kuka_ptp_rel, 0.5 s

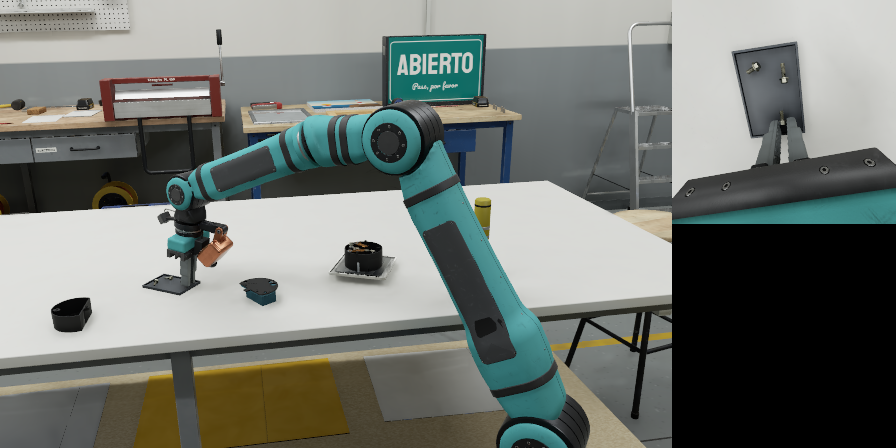R joints -50 24 88 2 61 169, 597 649 20, 7 12 -99, 87 -49 0, 11. Camera -814 509 607, 94 -15 -32, -16 -99 -2

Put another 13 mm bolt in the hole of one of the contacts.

PTP_REL {A1 -0.04, A2 -0.55, A3 -1.56, A4 -0.04, A5 2.11, A6 0.10}
GRIP(0.2)
